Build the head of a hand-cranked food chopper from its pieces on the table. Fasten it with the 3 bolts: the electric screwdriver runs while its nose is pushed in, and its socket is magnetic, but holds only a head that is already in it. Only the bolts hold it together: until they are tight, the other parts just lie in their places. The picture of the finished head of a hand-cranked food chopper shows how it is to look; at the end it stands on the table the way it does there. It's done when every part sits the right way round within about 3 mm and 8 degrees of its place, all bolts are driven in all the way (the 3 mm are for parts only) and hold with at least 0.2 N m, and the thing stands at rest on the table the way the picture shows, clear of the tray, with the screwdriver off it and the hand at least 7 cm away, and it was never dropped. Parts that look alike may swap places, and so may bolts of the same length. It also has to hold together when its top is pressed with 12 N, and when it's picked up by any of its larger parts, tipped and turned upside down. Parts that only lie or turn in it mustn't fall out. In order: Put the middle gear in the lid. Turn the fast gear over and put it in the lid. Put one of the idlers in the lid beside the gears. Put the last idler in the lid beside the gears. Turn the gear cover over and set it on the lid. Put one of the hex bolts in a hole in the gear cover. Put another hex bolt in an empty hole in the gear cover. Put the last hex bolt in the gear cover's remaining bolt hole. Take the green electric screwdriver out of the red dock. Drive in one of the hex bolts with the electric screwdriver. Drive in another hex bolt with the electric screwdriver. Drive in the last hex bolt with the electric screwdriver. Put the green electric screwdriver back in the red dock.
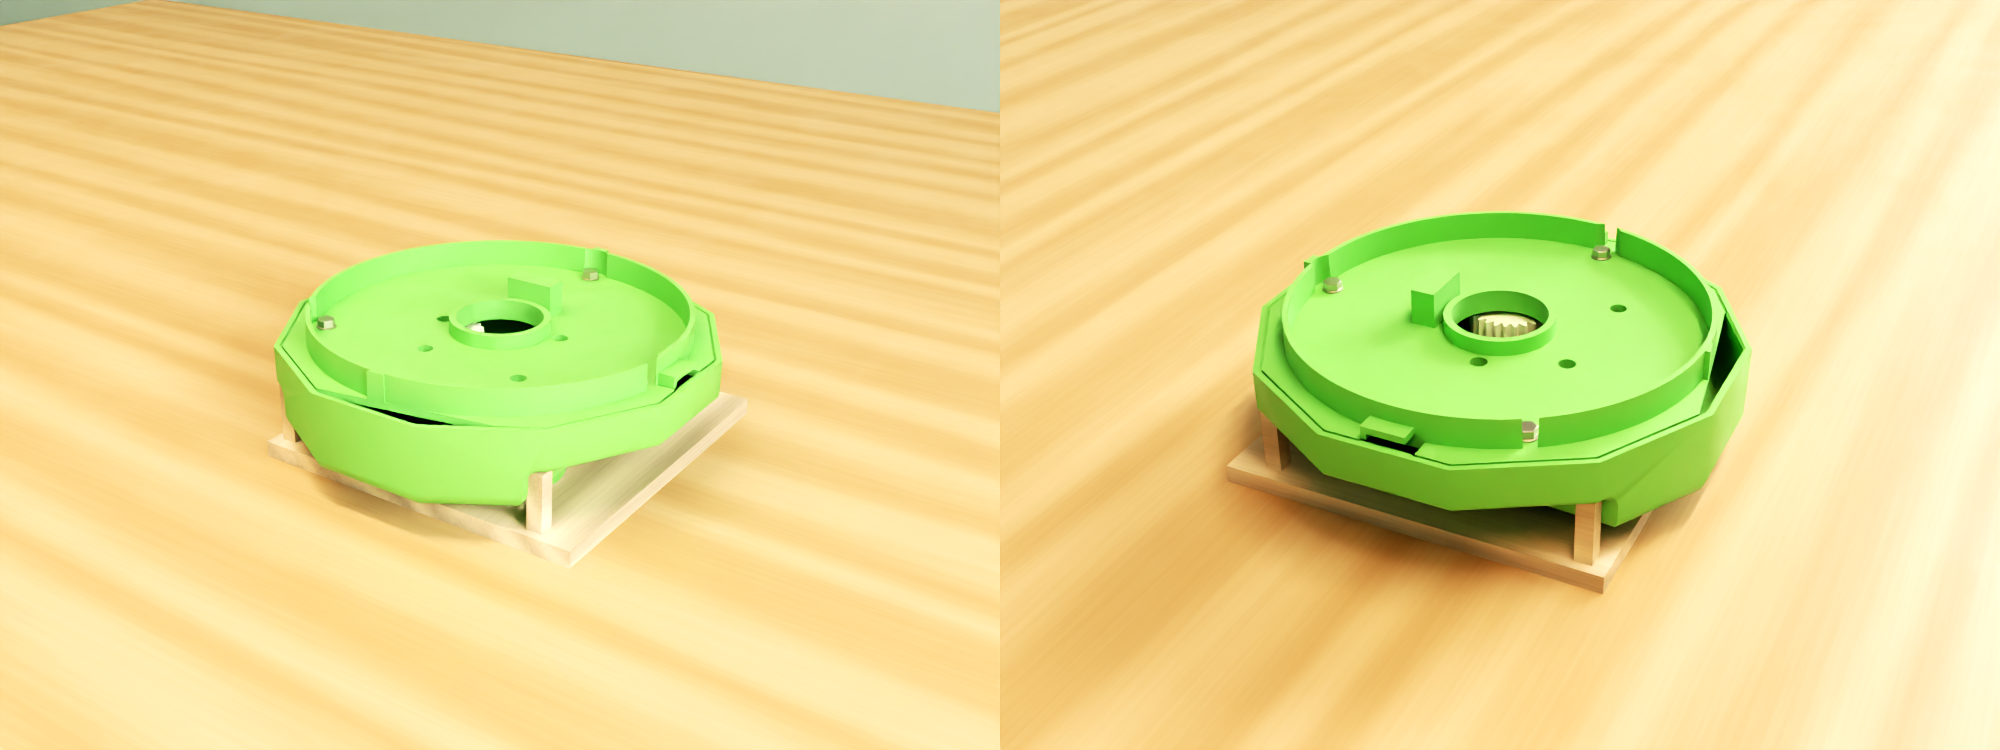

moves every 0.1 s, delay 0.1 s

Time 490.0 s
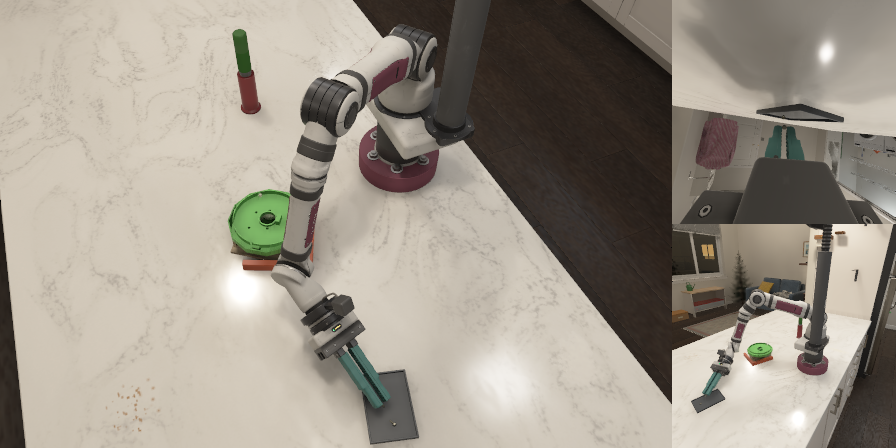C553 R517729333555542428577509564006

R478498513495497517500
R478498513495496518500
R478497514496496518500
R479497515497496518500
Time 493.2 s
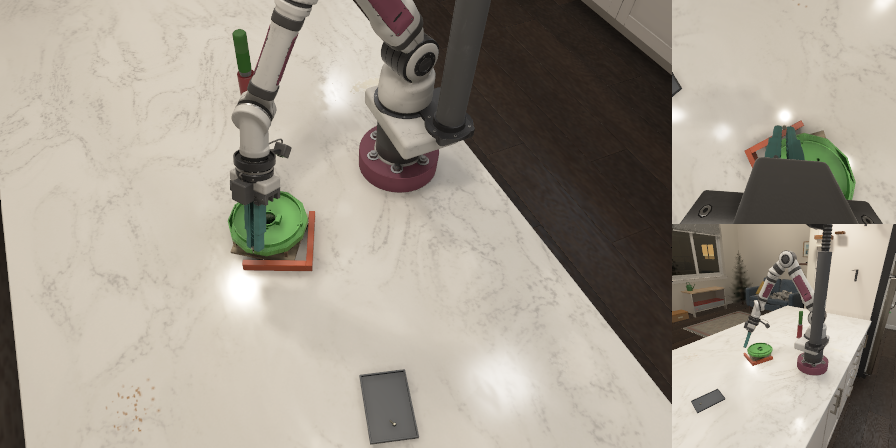C553 R464718402492593465417513555006

R496502523510486507500
R497508517507490505500
R499514508504495502500
R500513502
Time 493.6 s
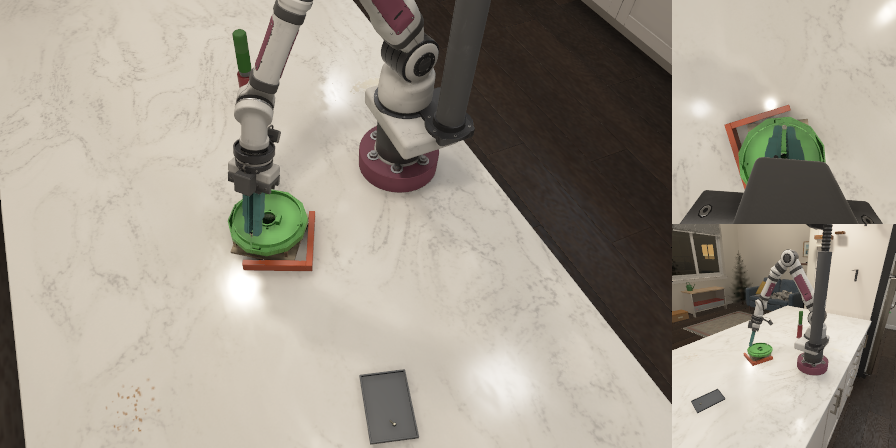C553 R462720410489596474408501540006

hold
hold
hold
hold
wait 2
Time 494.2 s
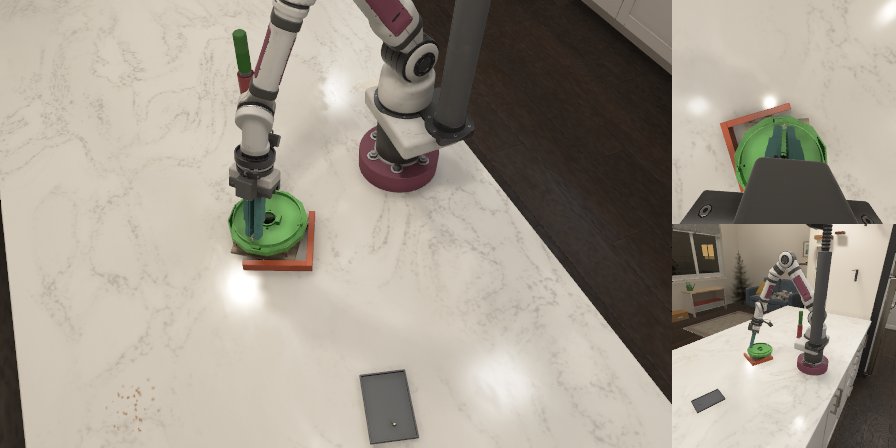C553 R462722410489596475408500540006

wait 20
R500501500
R499503501500501501500
R499504502
R500504501
R500503500
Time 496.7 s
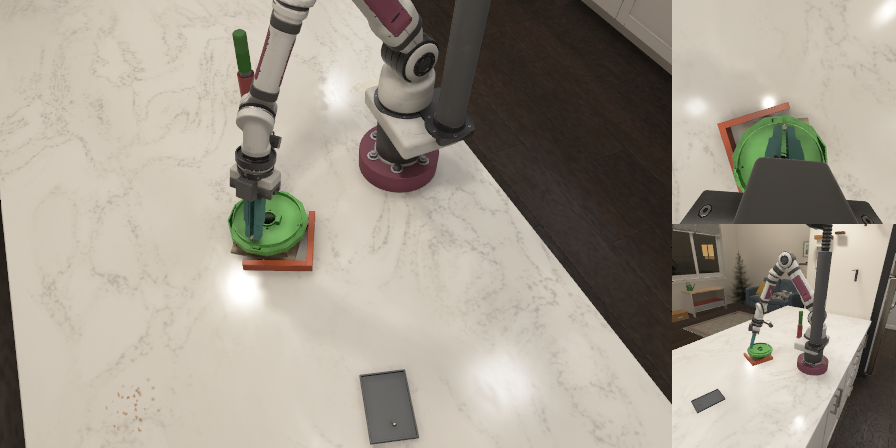C553 R462723411488596475409499540006

R500503500
R500503500
R500502500
R500501500
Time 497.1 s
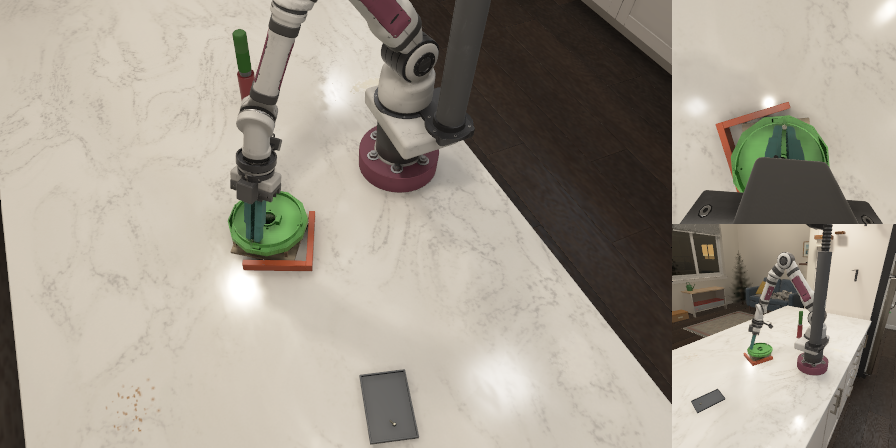C553 R462725411488596475409499540006

R500501500
R500502500
R500502500
hold
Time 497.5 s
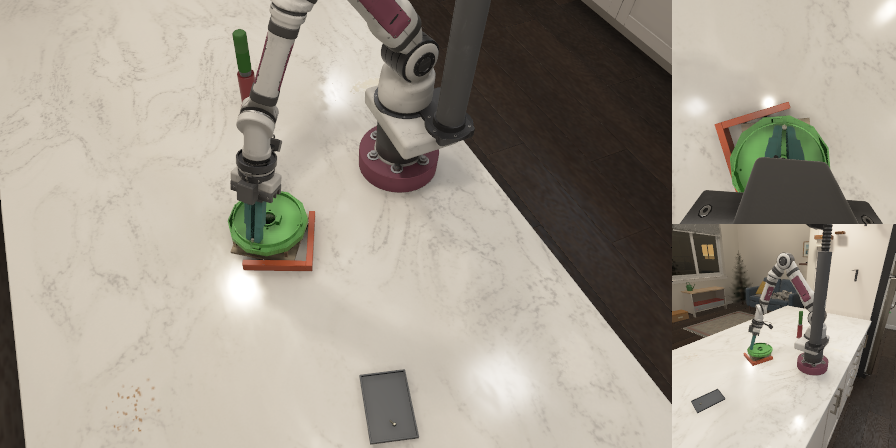C553 R462725411488596475408499540006

hold
hold
hold
hold
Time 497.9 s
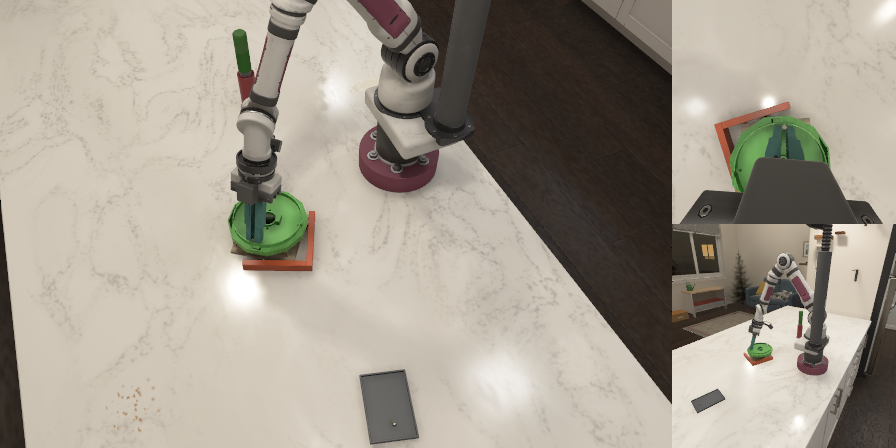C553 R462725411488596475409499540006

hold
hold
hold
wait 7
R500500500501500500505
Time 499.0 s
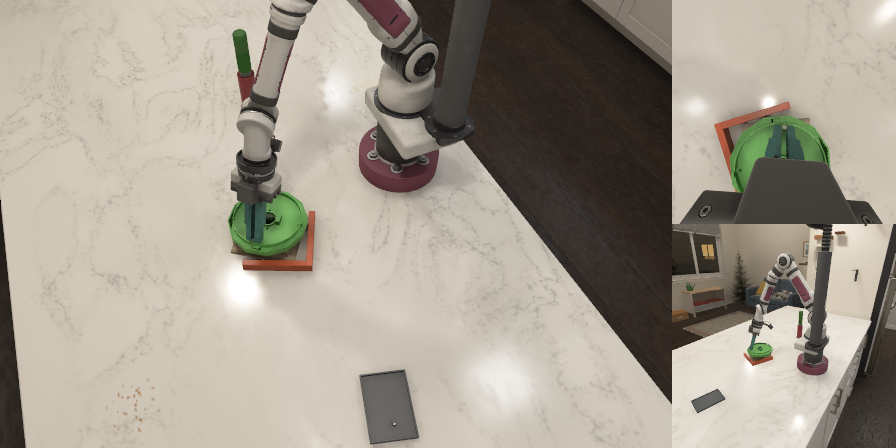C553 R462725411488596475409499540006

hold
hold
hold
R500498501
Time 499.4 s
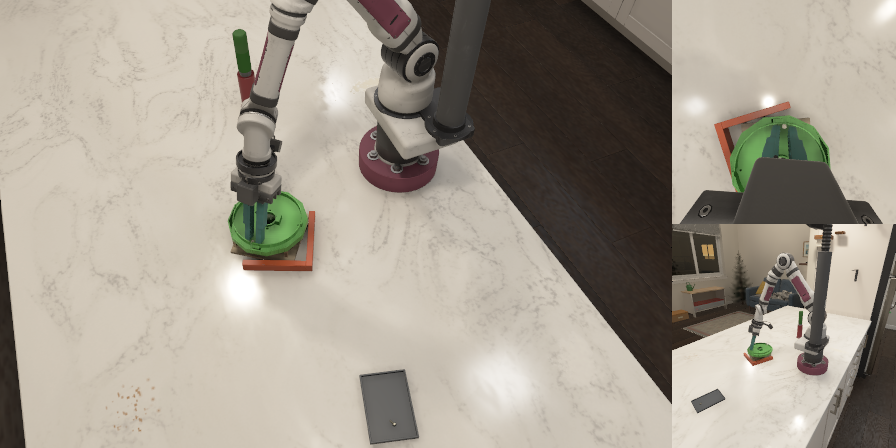C553 R462726411488596476409499540011

R501494502
R501492502
R501492502
R501494502
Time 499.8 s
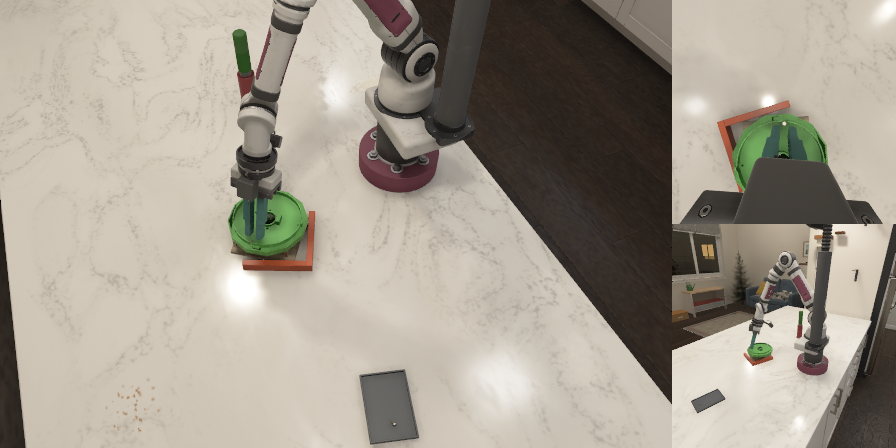C553 R462723411488596476409499540011

hold
R500499500
hold
hold
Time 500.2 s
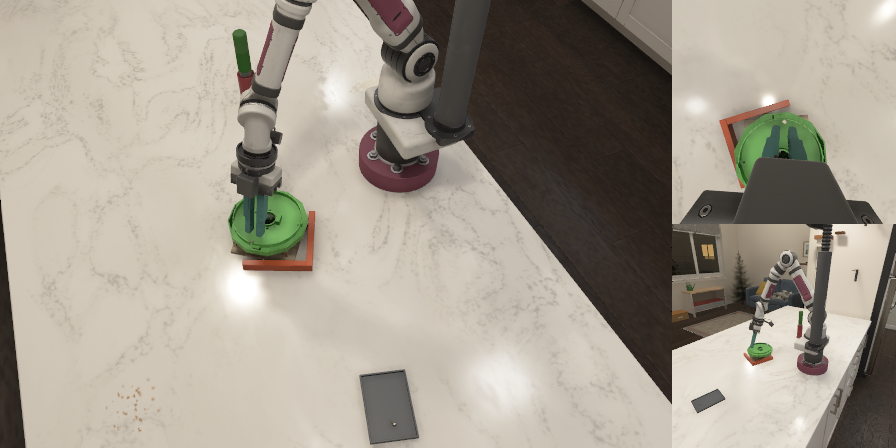C553 R463722412488596476409499540011

hold
hold
hold
hold
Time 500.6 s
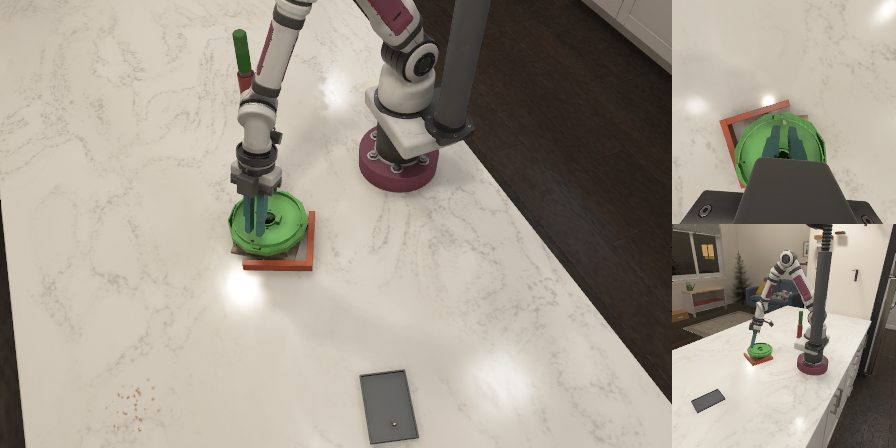C553 R463722412488596476409499540011

hold
hold
hold
hold
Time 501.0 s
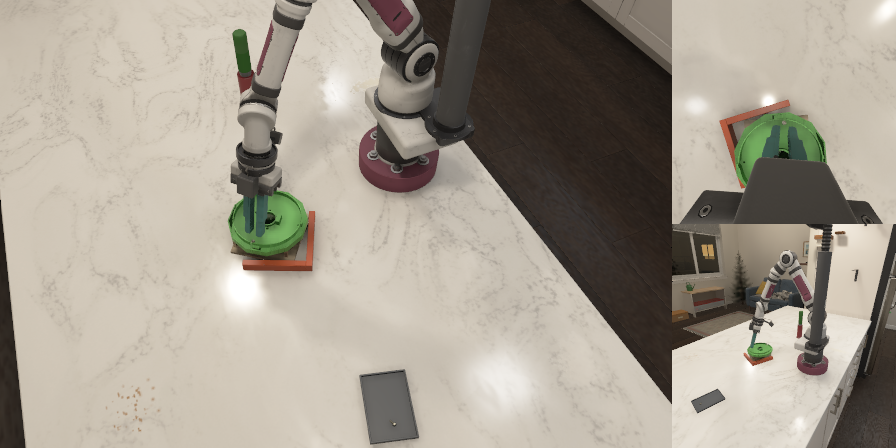C553 R463722412488596476409499540011

hold
hold
hold
hold
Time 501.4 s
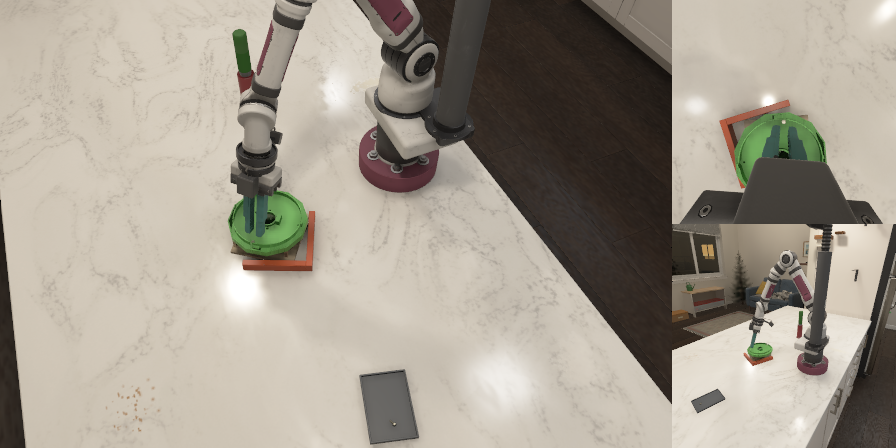C553 R463722412488596476409499540011

hold
hold
hold
hold
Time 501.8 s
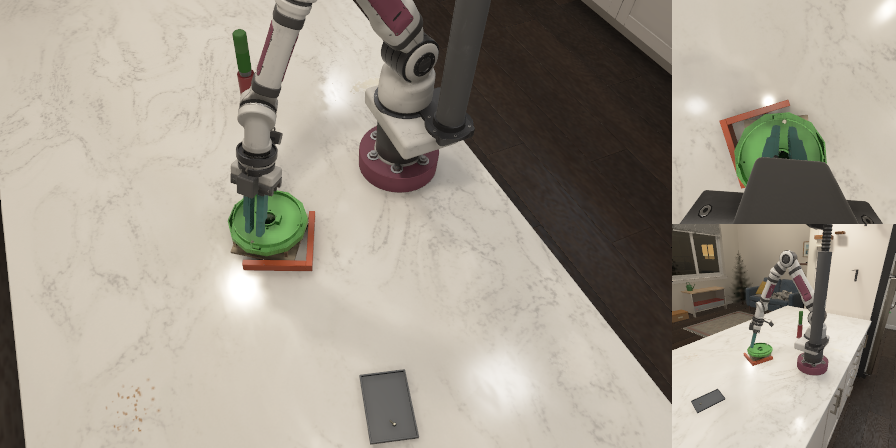C553 R463722412488596476409499540011

hold
hold
hold
hold
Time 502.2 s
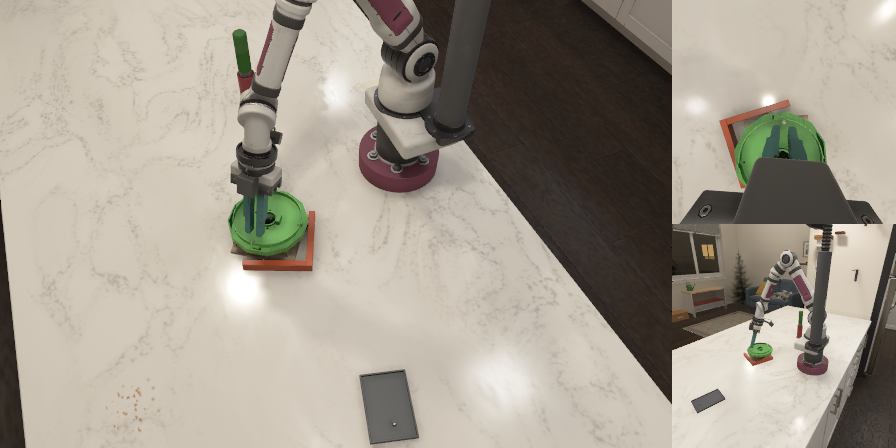C553 R463722412488596476409499540011

hold
hold
hold
hold
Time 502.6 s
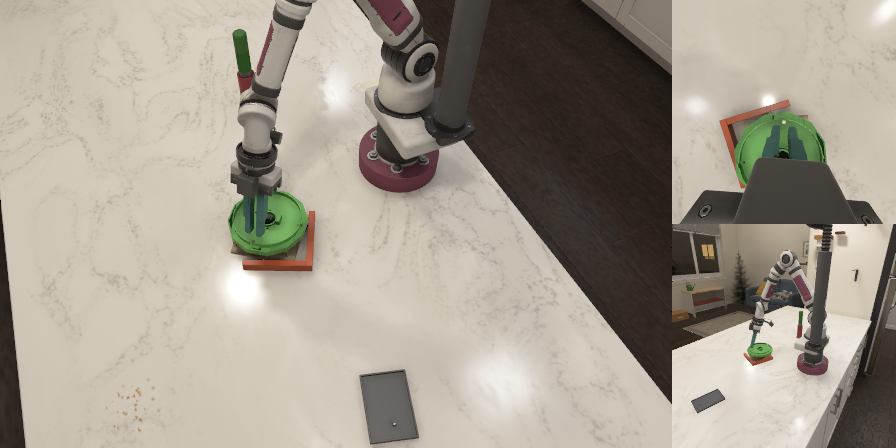C553 R463722412488596476409499540011

hold
hold
hold
hold
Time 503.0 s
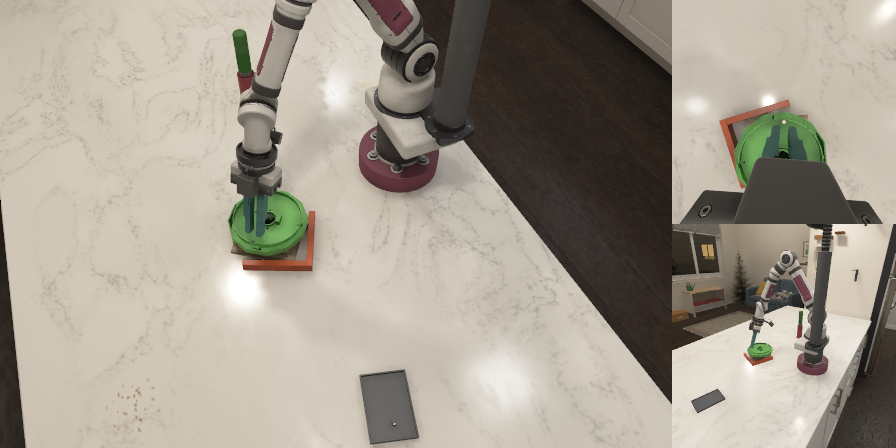C553 R463722412488596476409499540011

hold
hold
hold
hold
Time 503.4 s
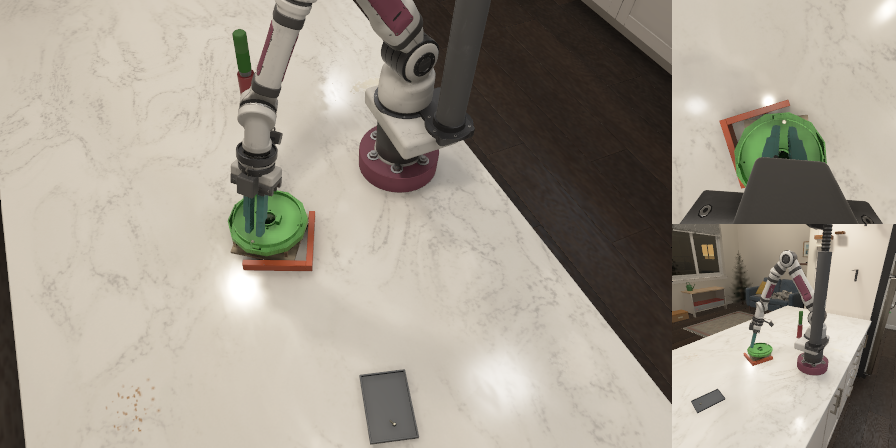C553 R463722412488596476409499540011

hold
hold
hold
hold
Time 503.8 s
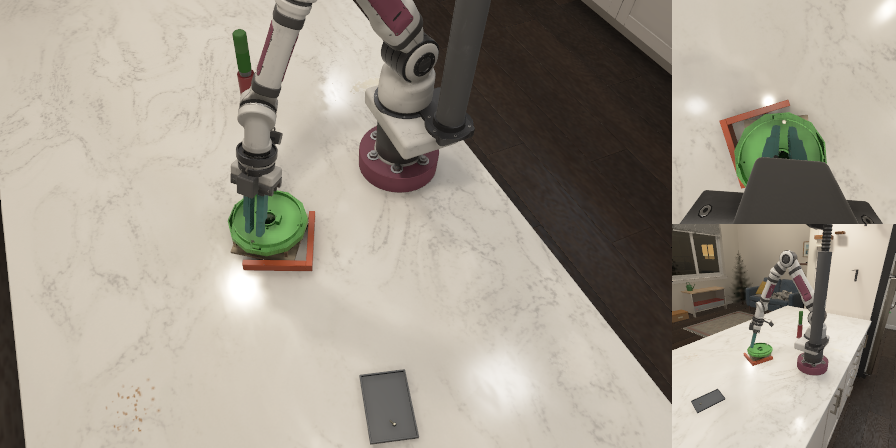C553 R463722412488596476409499540011

hold
hold
hold
hold
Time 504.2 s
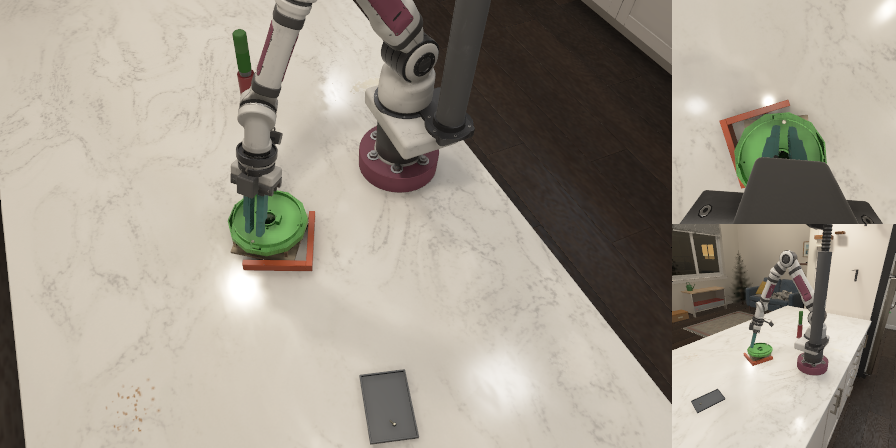C553 R463722412488596476409499540011

hold
hold
hold
hold
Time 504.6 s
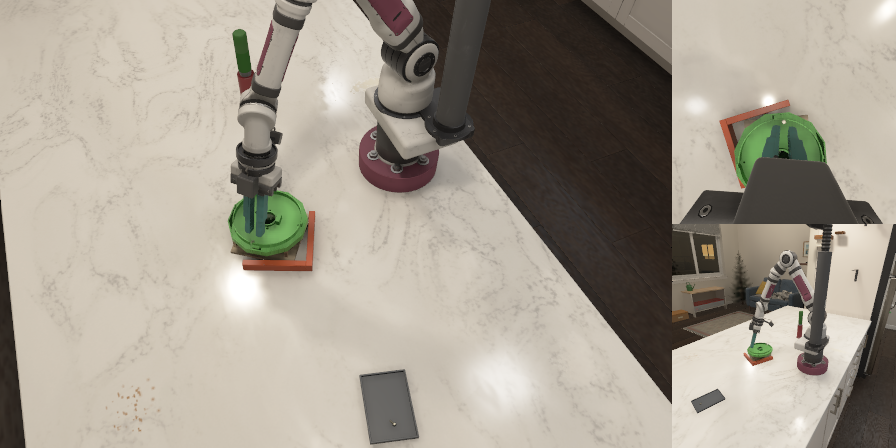C553 R463722412488596476409499540011

hold
hold
hold
hold
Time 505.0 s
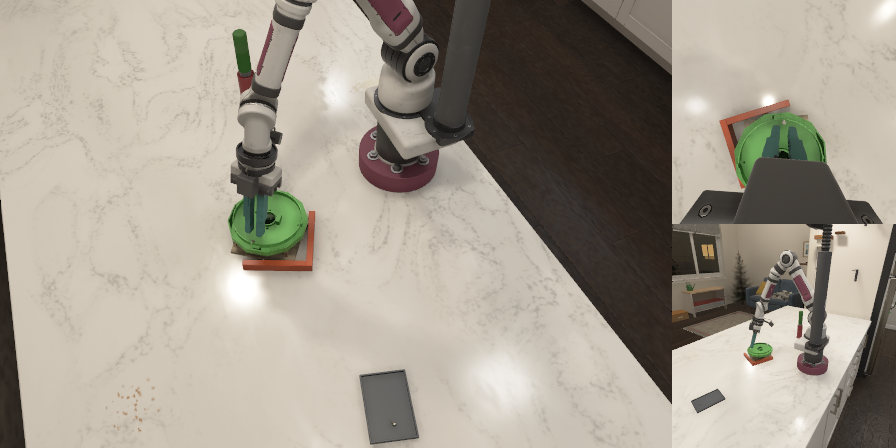C553 R463722412488596476409499540011

hold
hold
hold
hold
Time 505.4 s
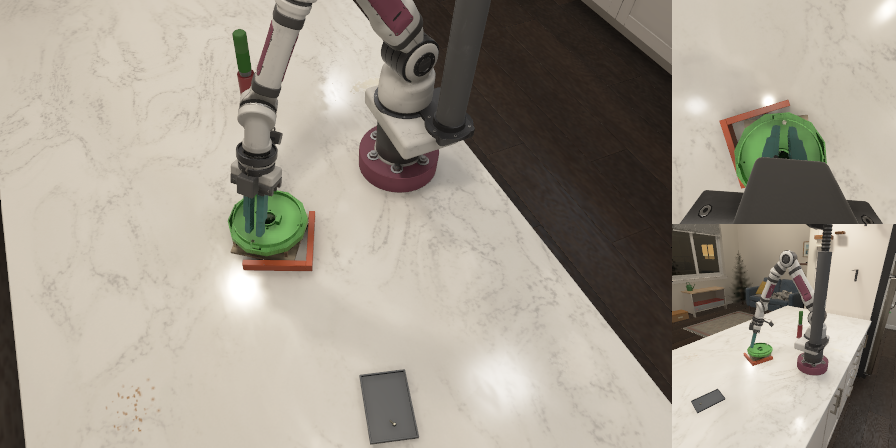C553 R463722412488596476409499540011

hold
hold
hold
hold
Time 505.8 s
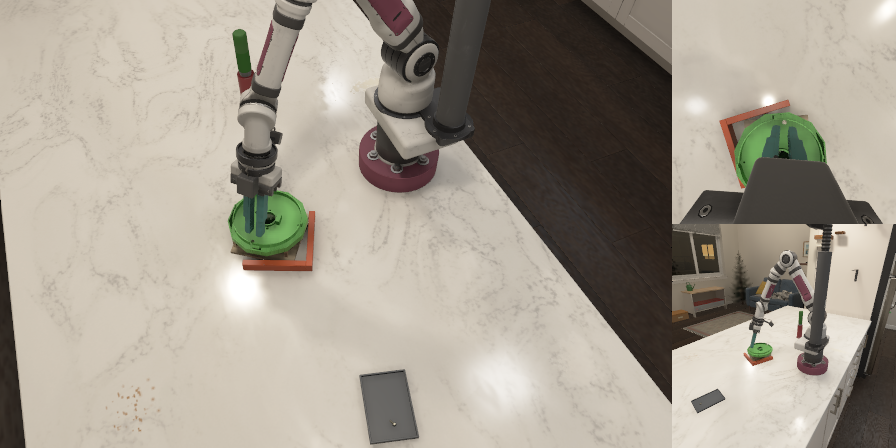C553 R463722412488596476409499540011

hold
hold
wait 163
R502497499
R504491498500498500500
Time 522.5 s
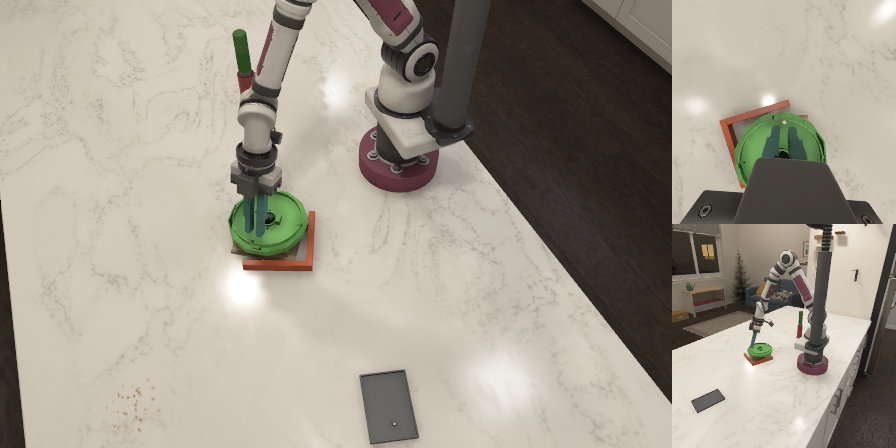C553 R463721412488596476409499540011

R510491490501495500500
R518497477503491501500
R524502467504487502500
R527504462504485501500
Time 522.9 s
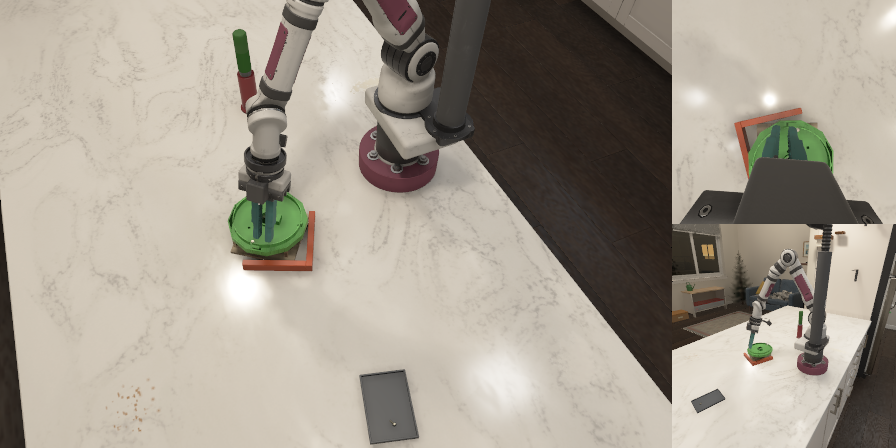C553 R468719405489597478405496531011

R528504460504485501500
R528504460504485501500
R529504459504485501500
R529504459504484500500
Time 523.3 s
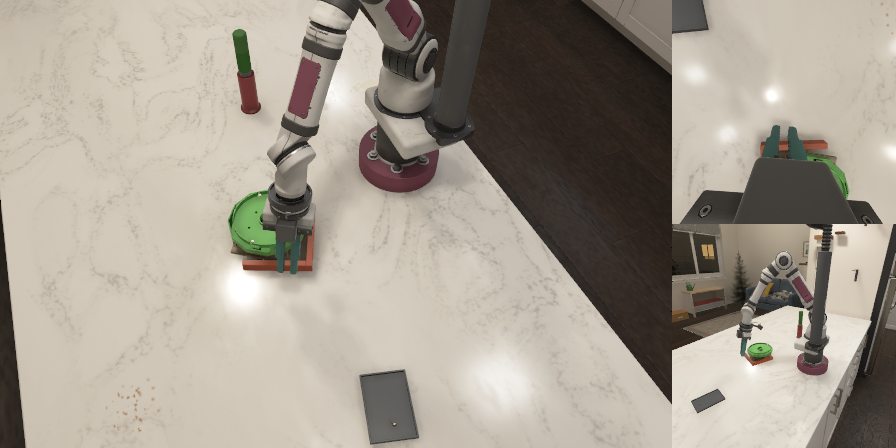C553 R480721388491598484401492509011

R529504460503484500500
R529504460503485500500
R528504459503485499500
R529505459503484499500
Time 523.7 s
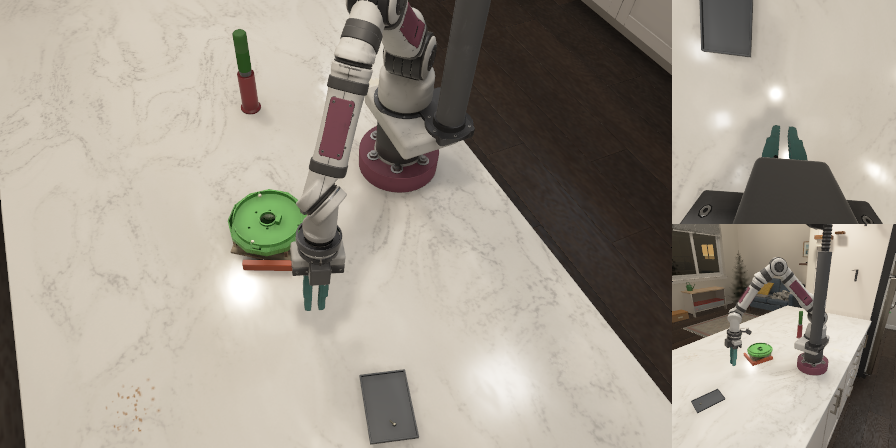C553 R492723371493599489401491485011

R529505460503484499500
R529504460503484499500
R528504460502484499500
R529505459502484499500
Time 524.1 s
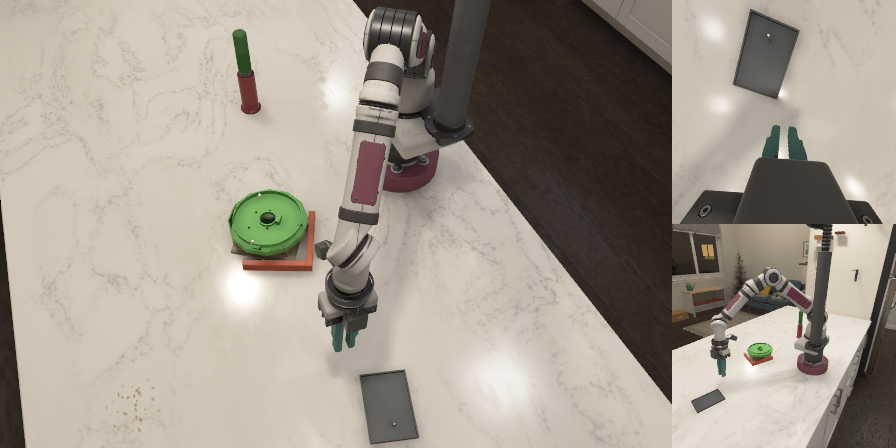C553 R505725353496600494408494462011

R528505459502484498500
R528505459502485498500
R527506461502485498500
R525507465502486498500
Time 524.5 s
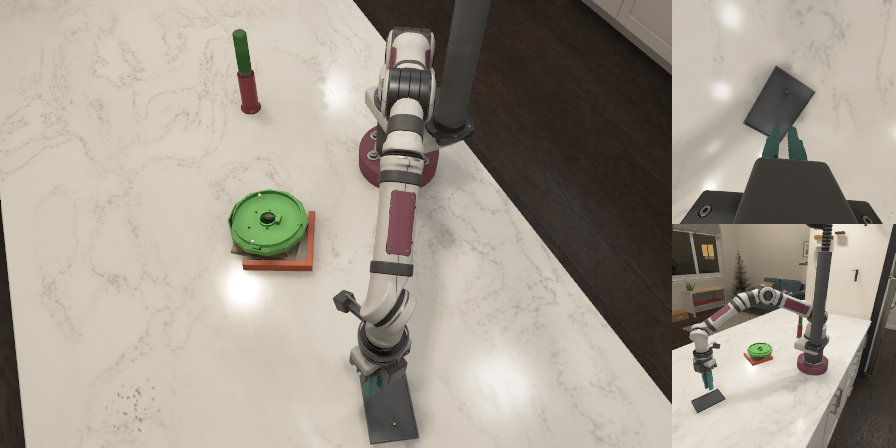C553 R516727336498600498419498442011

R519511474501490498500
R509515487
R502514495
R500507498499499500500
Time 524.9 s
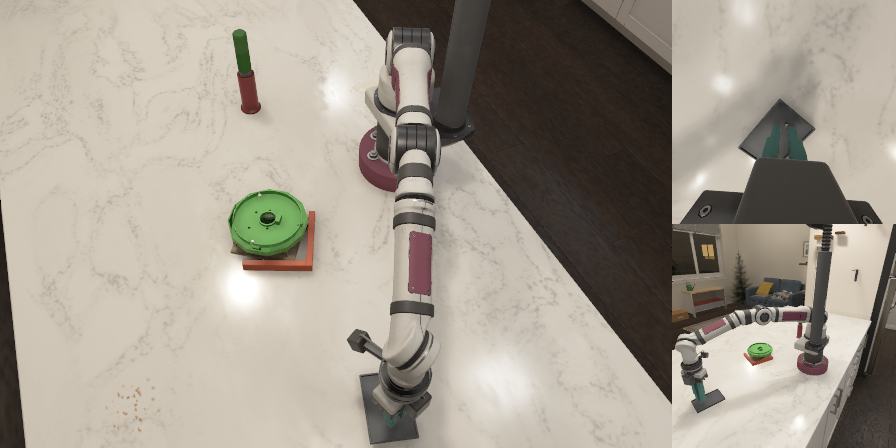C553 R523731327500600501426500433011

hold
hold
hold
hold
hold
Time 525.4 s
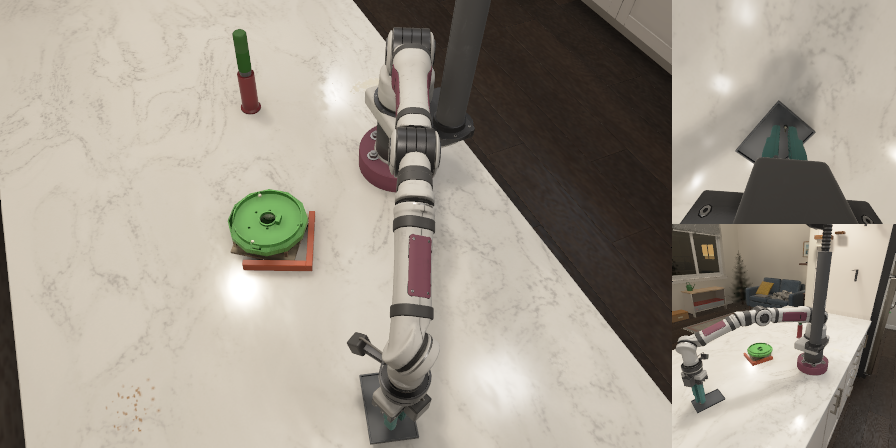C553 R523733327500600500426500432011

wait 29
R500500499
R500502498500501500500
R500503498500502500500
R500504499
R500505500
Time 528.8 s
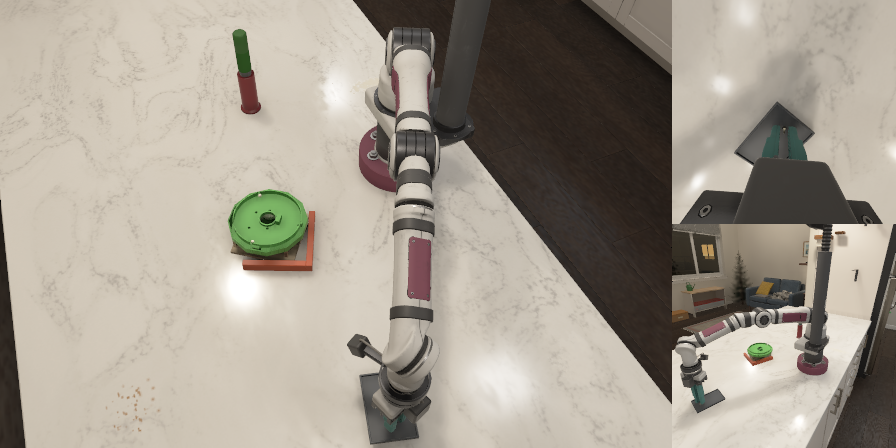C553 R523733326500600500425500433011

R500504500
R500503500
R500503500
R500502500500500500497
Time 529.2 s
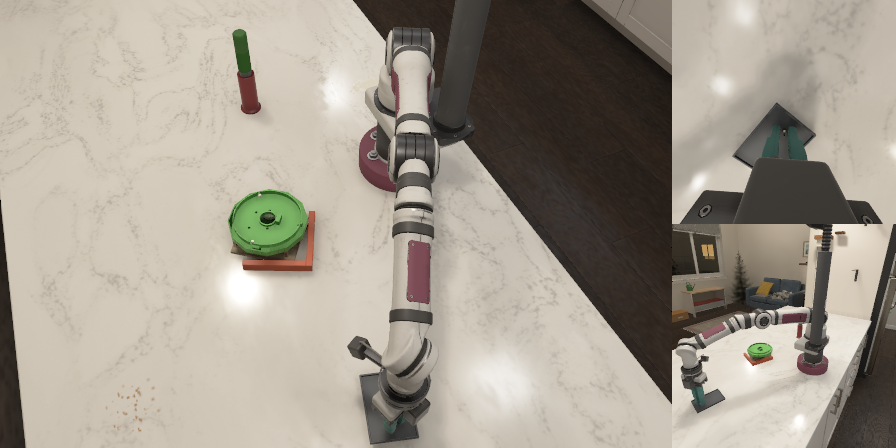C553 R523735327500600500425500434011

hold
R500500500500500500507
R500500500500500500497
R500500500500500500497
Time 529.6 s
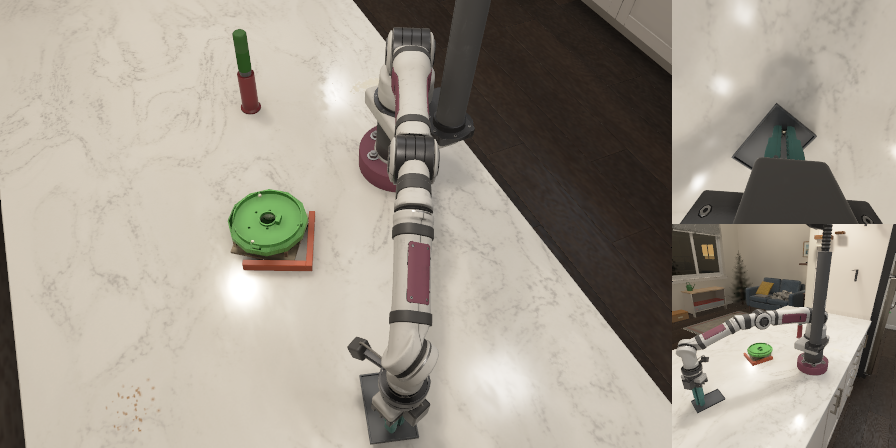C553 R523736327500600500425500434008

hold
hold
R500500500500500500507
hold
R500500500500500500507
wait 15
R500499500
R500496500
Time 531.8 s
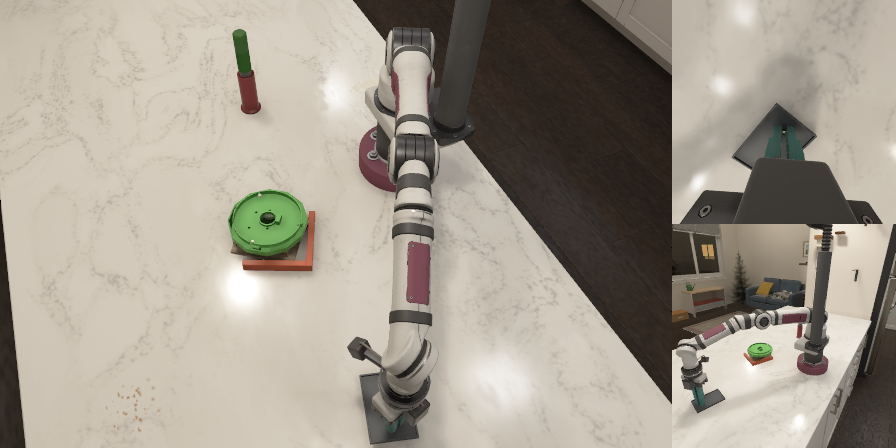C553 R523736327500600500425500434006

R500495500500494500500
R500498500500481500500
R500500500500471500500
R500500500500468500500
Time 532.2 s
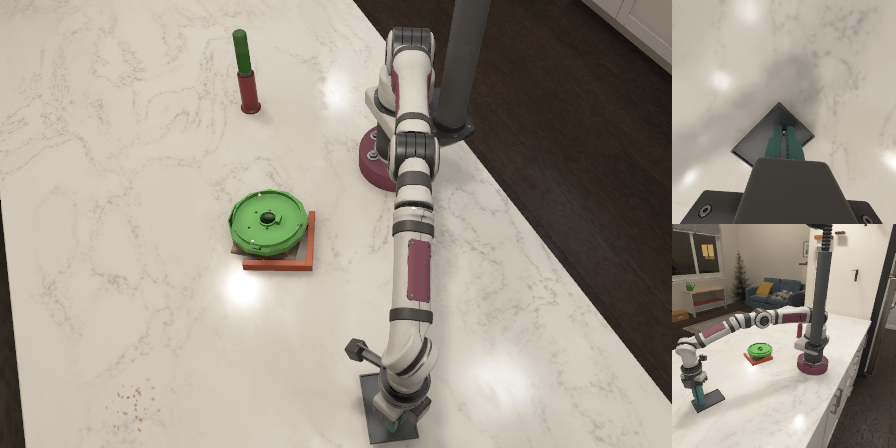C553 R523734327500600500434500424006

R500500500500468500500
R500500500500468500500
R500500500500467500500
R500500500500467500500
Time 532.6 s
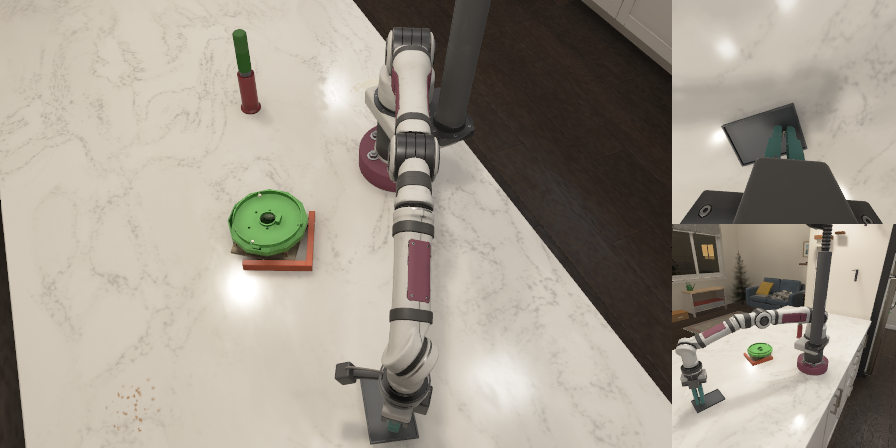C553 R522734327500600500478500402006

R500500500500468500500
R500500500500468500500
R500500500500474500500
R500502500500487500500
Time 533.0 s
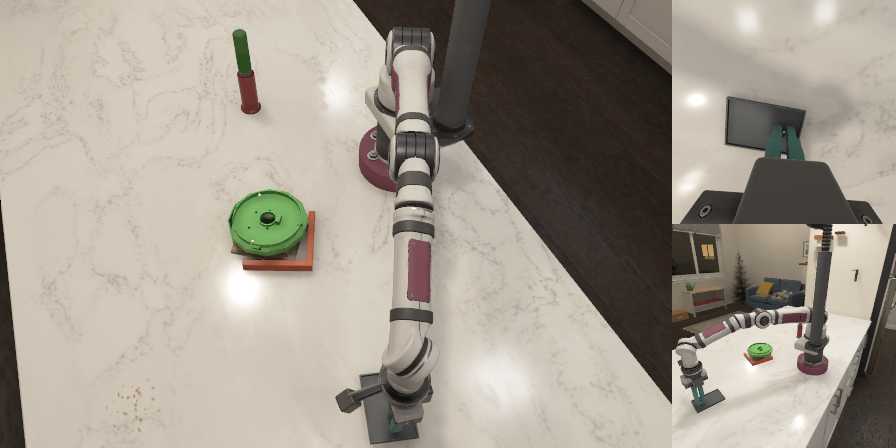C553 R522734327500600501527501404006

R500503500
R500503500
R500502500500500500515
R500501500500500500505
